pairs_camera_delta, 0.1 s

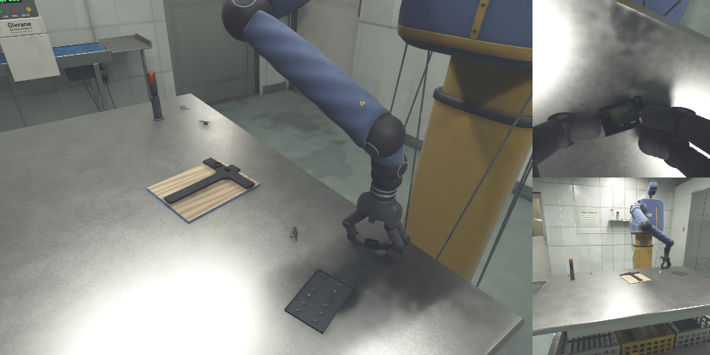R 278 187 944, 1 84 55, 80 32 -50, 37, tips 0 -31 158, 15 29 159, -15 29 159. Base. Camera 669, 0 -84 -54

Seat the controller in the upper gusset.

position x=+0 y=-1 z=+0 rotation rx=+0.0 ry=+0.0 rz=+0.0 grip=+1 thumb thumb_x=+0 thumb_y=+0 thumb_z=+0 index index_x=+0 index_y=+1 index_z=+1 middle middle_x=+0 middle_y=+0 middle_z=+0
